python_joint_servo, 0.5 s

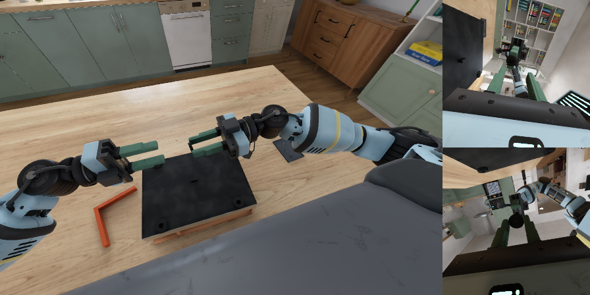R joints 77 51 -66 115 -39 33 -77, 433 -39 230, 0 100 -9, -100 0 0, 31. L joints 61 46 -46 115 -46 42 19, 433 53 243, 0 -100 0, 0 0 100, 44. Torso joints 410. Base. Head -18 53. Camera 182 -23 548, 57 -19 -80, -32 -95 0
right.servo_j([1.345, 0.893, -1.149, 2.011, -0.674, 0.570, -1.335])
right.gripper.move(0.031)
left.servo_j([1.067, 0.811, -0.796, 1.999, -0.811, 0.728, 0.328])
left.gripper.move(0.044)
torso.move(0.410)
base.move(0.000, 0.000, 0.000)
head.move(-0.321, 0.924)

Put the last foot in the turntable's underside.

right.servo_j([1.309, 0.805, -1.121, 1.996, -0.660, 0.525, -1.365])
right.gripper.move(0.028)
head.move(-0.318, 0.925)
